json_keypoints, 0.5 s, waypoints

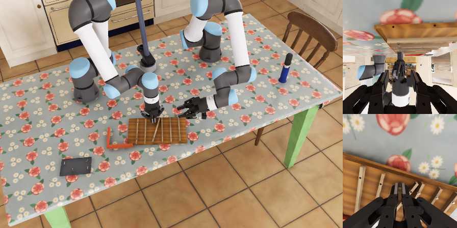R 450 -154 801, 0 0 -100, 9 100 0, 6. L 512 -17 853, -39 -84 -37, 90 -43 1, 48. Camera 1603 -565 2151, -62 28 -73, 42 91 -1
{"right": {"points": [449.8, -154.2, 920.6, 448.5, -166.8, 800.6, 450.7, -141.3, 800.6]}, "left": {"points": [558.7, 84.1, 897.7, 542.2, -31.1, 852.9, 480.9, -2.3, 852.5]}}

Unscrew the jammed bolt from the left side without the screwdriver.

{"right": {"points": [449.4, -153.3, 916.6, 449.6, -162.7, 796.5, 451.0, -141.4, 796.7]}, "left": {"points": [558.5, 83.9, 897.6, 542.5, -31.3, 852.7, 481.0, -2.8, 852.4]}}
